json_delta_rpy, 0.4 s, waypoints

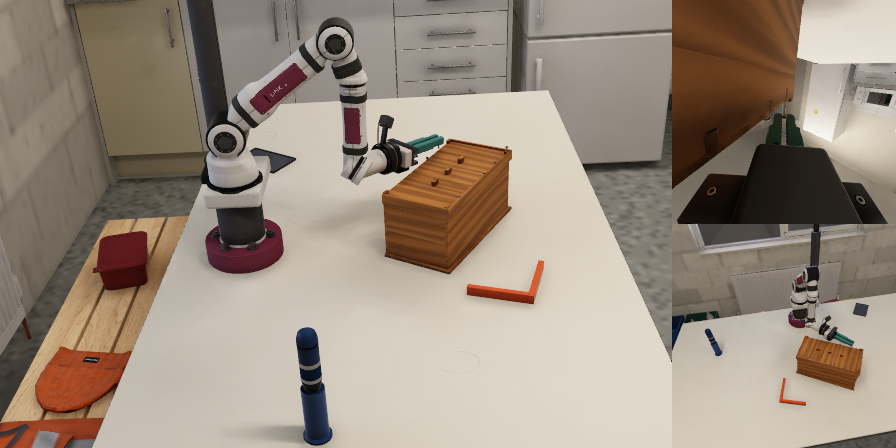R 434 176 175, 72 69 -8, -69 72 1, 6. Camera 363 -1603 975, -8 87 -49, 100 5 -8

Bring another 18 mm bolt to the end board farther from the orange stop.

{"arm": {"position": {"x": 1.5, "y": -1.1, "z": -5.1}, "grip": 0.00}}
